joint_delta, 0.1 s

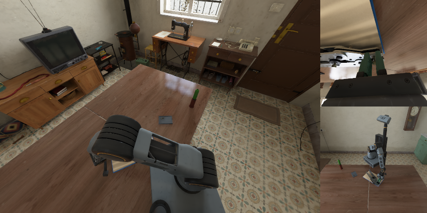R joints -74 47 105 -46 25 107, 251 438 54, 35 6 -94, -16 99 1, 14. Torso joints 518. Base. Camera 15 157 779, 61 -8 -78, -13 -99 0

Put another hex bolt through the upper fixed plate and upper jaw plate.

R500503499495499506495 B500500500
